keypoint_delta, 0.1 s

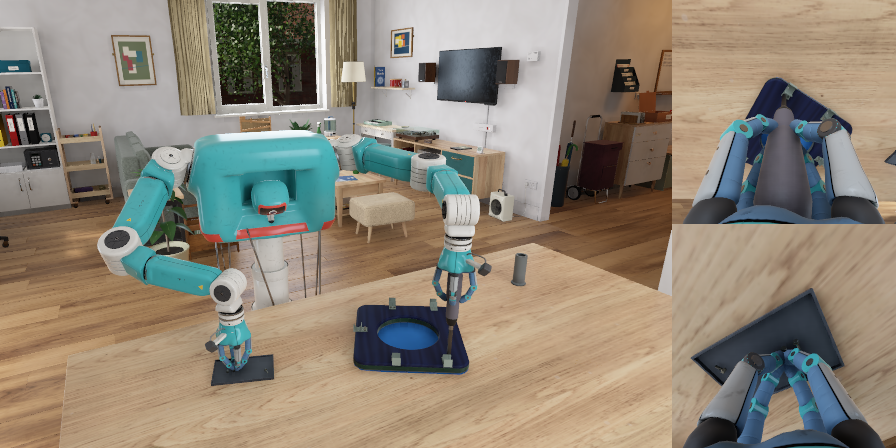R -258 687 966, 0 100 0, -41 0 91, 0, tips 0 -5 123, 5 0 123, 0 6 124, -7 0 124. L 265 507 962, -1 100 2, -30 1 -95, 22, tips 0 17 122, 18 0 122, 0 -18 122, -17 0 122. Base. Camera 703, -1 32 95, 100 2 0

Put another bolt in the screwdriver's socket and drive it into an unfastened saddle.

R500494501t500523484i468500473m500467472r533500473 L500500500505500515496500487t500470478i458497460m500543456r542497460 B500500500
